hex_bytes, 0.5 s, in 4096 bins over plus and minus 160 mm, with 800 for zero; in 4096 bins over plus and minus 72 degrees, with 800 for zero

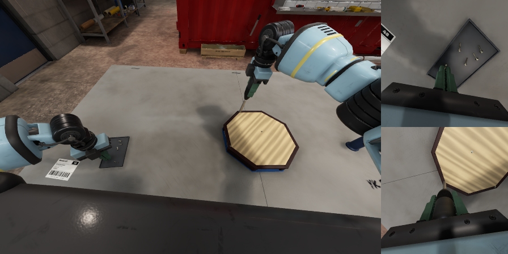R 262 360 458, 0 100 0, -9 0 -100, 36. L -359 516 215, 2 100 -1, 88 -1 48, 2. Base. Head 5 54. Camera 536, 0 81 59, 100 0 0

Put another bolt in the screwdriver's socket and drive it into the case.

7AE85566E800800800FFF704AB06216B0780A14FF8800800800800800
